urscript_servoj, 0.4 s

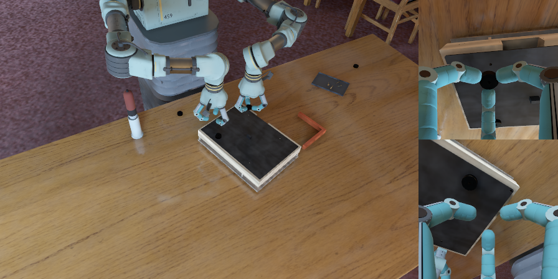R joints 91 19 -97 90 -121 100 25, 519 -54 120, 0 0 -100, -96 -27 0, 34, tips 0 -25 132, 21 12 132, -21 12 132. L joints 78 25 -81 95 -140 116 69, 513 102 101, 0 0 -100, 77 64 0, 22, tips 0 20 132, 16 -9 132, -16 -9 132. Torso joints 328. Base. Camera 1243 -450 1002, -56 30 -77, 45 89 1
servoj([1.5808, 0.3301, -1.6927, 1.5744, -2.1033, 1.7432, 0.4359]) # right
rq_move(195) # right
set_thumb([0.000, -0.025, 0.132]) # right
set_index([0.021, 0.012, 0.132]) # right
set_middle([-0.021, 0.012, 0.132]) # right
servoj([1.3553, 0.4440, -1.4119, 1.6522, -2.4442, 2.0267, 1.2072]) # left
rq_move(216) # left
set_thumb([0.000, 0.020, 0.132]) # left
set_index([0.016, -0.009, 0.132]) # left
set_middle([-0.016, -0.009, 0.132]) # left
set_torso([0.328])
set_base([0.000, 0.000, 0.0000])

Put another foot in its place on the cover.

servoj([1.5817, 0.3280, -1.6943, 1.5714, -2.1020, 1.7455, 0.4330]) # right
set_index([0.021, 0.013, 0.132]) # right
servoj([1.2971, 0.4424, -1.4231, 1.6273, -2.4700, 1.9707, 1.2134]) # left
rq_move(219) # left
set_thumb([0.000, 0.019, 0.132]) # left
set_index([0.015, -0.008, 0.131]) # left
set_middle([-0.016, -0.008, 0.132]) # left
